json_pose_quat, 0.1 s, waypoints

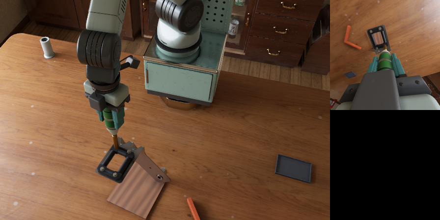R 440 -97 328, 1 0 -100, -27 -96 0, 38. Camera 923 170 1002, -62 -16 -77, -26 96 1
{"arm": {"position": [0.440, -0.097, 0.328], "rotation": [0.001, 0.991, -0.136, 0.006], "gripper": 0.038}}

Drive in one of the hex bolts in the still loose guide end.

{"arm": {"position": [0.439, -0.098, 0.330], "rotation": [0.002, 0.991, -0.136, 0.002], "gripper": 0.028}}
